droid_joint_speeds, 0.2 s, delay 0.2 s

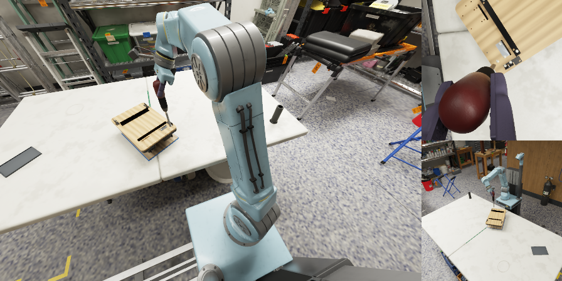R joints -21 21 -15 81 5 97 55, 541 184 313, -5 48 -87, 99 11 0, 34. Torso joints 387. Base. Camera 11 159 608, 59 -21 -78, -34 -94 0

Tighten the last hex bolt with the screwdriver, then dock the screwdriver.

[0.27, -0.04, 0.09, -0.18, -0.45, 0.48, -0.69, 0.65, 0.000, 0.000, 0.000, 0.00]
